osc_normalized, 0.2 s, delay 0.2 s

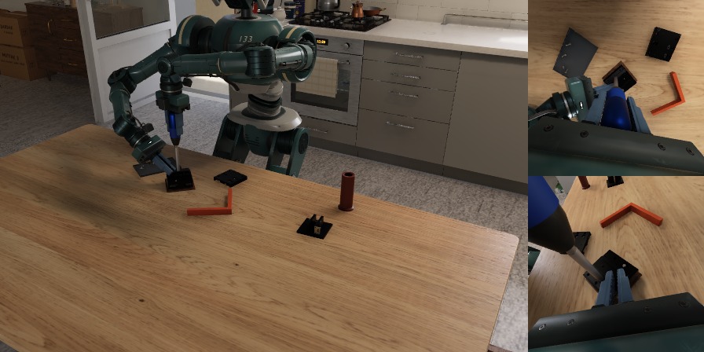R 435 -28 817, -12 77 -62, 99 16 0, 8. L 402 -22 949, 0 0 -100, 13 99 0, 35. Base. Camera 1525 1064 1551, -74 -49 -45, -55 83 0

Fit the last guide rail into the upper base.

[0.003, -0.005, 0.013, 0.000, 0.000, 0.000, 0.84, -0.001, -0.001, 0.036, 0.003, -0.002, 0.009, 1.00, 0.000, 0.000, 0.000]
